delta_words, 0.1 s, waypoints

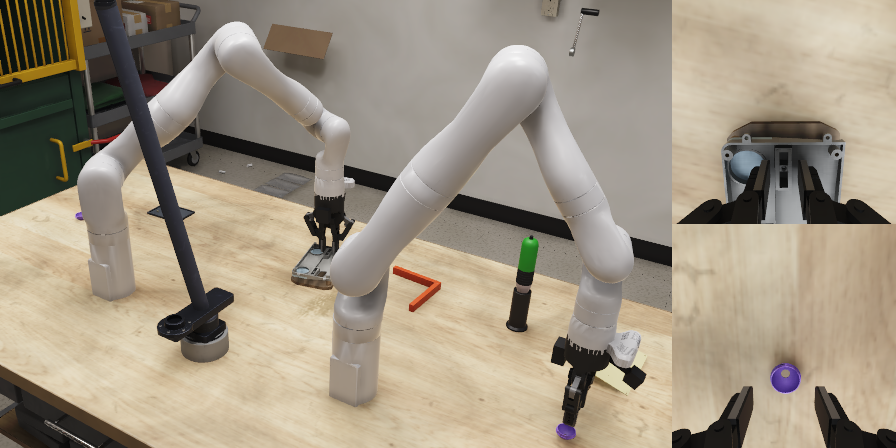R 445 842 983, 0 100 0, -53 0 -85, 52. L 3 866 1616, 1 100 0, 95 -1 -32, 24. Camera 917, 1 45 89, 100 -2 0

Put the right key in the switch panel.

R right 0 tipaway 0 L right 0 tipright 1 close 5
